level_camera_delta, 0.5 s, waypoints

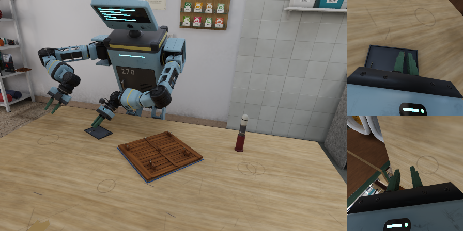R -667 511 1146, -55 77 -33, 80 59 4, 28. L -436 608 1164, -56 63 -54, -69 0 72, 10. Base. Camera 646, 2 41 91, 100 -4 0

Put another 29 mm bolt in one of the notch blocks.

R500500500 L501521501500500500501 B500500500
